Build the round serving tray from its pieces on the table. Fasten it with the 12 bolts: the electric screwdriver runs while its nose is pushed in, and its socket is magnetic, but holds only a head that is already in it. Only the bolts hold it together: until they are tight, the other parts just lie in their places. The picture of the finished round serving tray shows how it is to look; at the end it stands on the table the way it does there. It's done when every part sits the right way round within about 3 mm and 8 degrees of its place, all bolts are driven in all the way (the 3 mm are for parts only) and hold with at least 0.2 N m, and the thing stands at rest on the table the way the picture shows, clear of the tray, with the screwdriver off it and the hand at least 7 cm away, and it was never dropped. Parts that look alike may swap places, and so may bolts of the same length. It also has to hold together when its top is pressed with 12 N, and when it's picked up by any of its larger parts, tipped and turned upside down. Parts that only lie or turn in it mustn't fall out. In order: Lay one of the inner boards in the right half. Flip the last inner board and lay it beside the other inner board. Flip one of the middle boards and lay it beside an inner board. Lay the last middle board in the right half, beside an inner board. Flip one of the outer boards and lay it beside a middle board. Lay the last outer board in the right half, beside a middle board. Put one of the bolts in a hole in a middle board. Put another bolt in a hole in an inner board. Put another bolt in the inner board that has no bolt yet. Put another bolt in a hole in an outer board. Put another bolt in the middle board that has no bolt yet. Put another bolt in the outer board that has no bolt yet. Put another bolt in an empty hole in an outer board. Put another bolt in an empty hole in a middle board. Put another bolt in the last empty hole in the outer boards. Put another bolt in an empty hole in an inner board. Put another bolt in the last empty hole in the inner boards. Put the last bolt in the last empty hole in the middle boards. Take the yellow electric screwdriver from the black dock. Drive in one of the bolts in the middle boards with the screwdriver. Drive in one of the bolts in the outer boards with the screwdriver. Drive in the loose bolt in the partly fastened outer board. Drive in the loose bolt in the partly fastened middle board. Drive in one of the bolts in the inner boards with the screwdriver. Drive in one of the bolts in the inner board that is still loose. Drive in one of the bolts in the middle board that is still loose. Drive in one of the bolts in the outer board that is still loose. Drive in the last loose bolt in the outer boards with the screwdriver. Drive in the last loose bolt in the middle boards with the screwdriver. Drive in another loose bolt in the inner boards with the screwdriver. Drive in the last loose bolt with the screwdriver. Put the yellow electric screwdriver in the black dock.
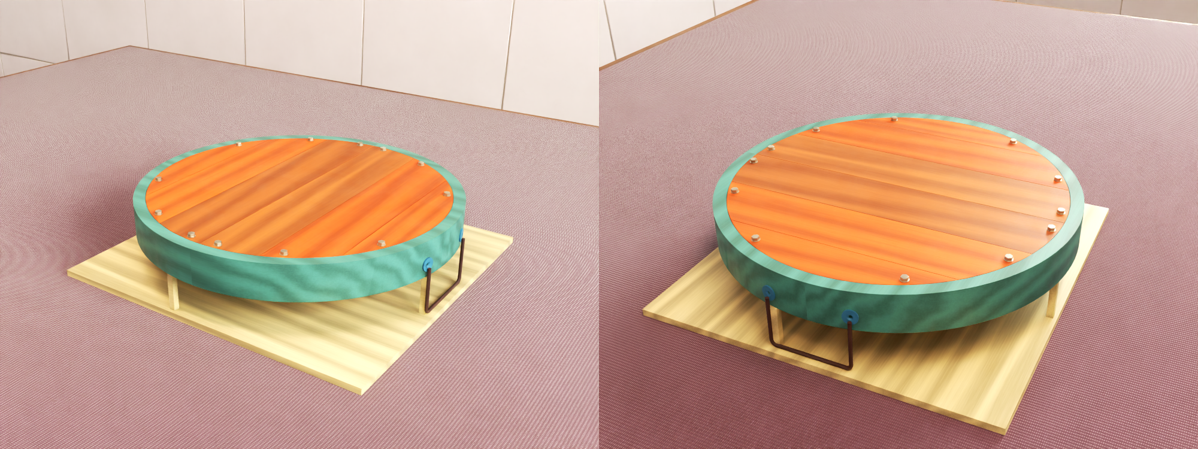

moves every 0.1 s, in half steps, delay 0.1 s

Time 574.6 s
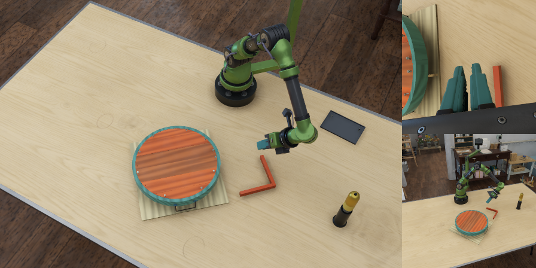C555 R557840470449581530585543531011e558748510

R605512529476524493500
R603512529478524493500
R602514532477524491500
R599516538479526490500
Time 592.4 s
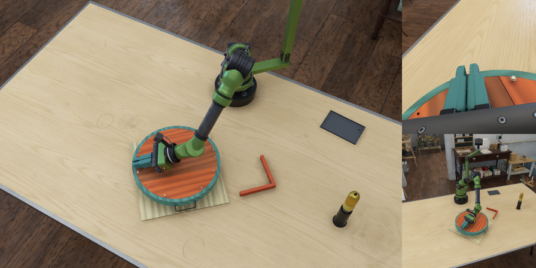C555 R444841450409542497497500600006e532760492

hold
hold
hold
hold
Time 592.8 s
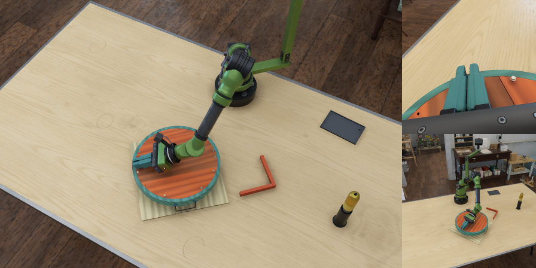C555 R444841450409542497497500600006e532760492

hold
hold
hold
hold
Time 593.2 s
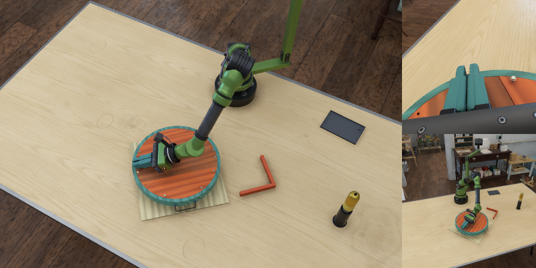C555 R444841450409542497497500600006e532760492

hold
hold
hold
hold
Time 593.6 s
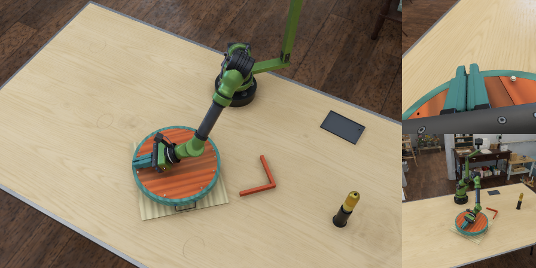C555 R444841450409542497497500600006e532760492

hold
R502500500500500500514
R502500500500500500506
hold
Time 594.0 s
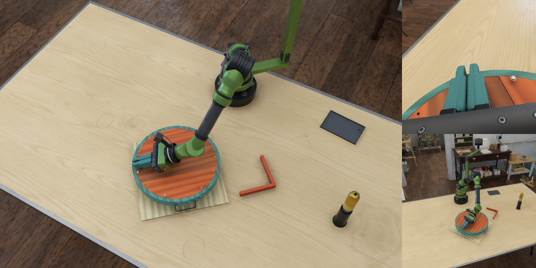C555 R444841450409542497497500600006e532760492

hold
hold
hold
R500496502
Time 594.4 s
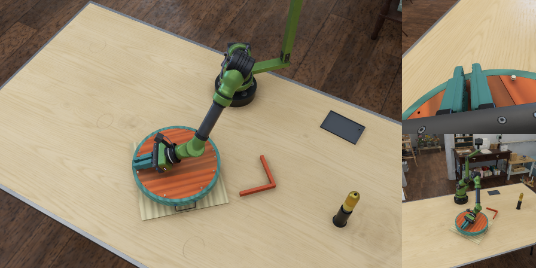C555 R444841450409542497497500600012e532760492

R502486501
R510478500498502499500
R532478497493504496500
R558484493488506493500
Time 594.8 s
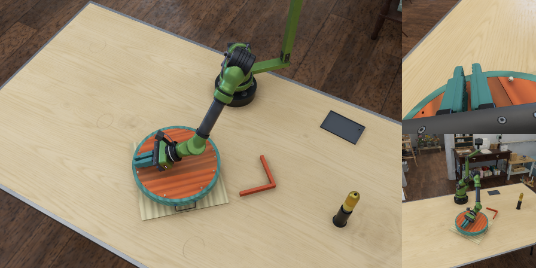C555 R446837450410543497498502600012e532758494

R585490493483508490500
R601492495480510486500
R608494497478512485500
R610496503477514483500
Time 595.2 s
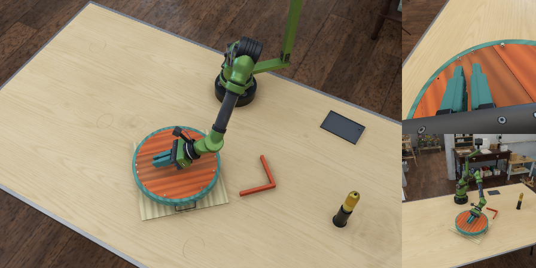C555 R468835449414551496506517598012e539751501

R612500507477516483500
R613500511476518483500
R613500517475520481500
R612500523477520481500
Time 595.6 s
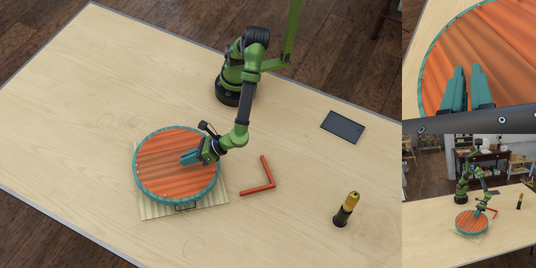C555 R489835451420560496518530594012e544747507

R613500525477520481500
R612504523475522479500
R612506521475524479500
R610510524477526479500
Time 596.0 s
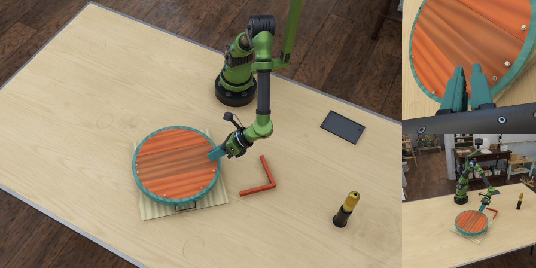C555 R512835456429571496537542583012e547742515

R611512527476528477500
R612512529476530475500
R612514531478530474500
R612514529478532476500
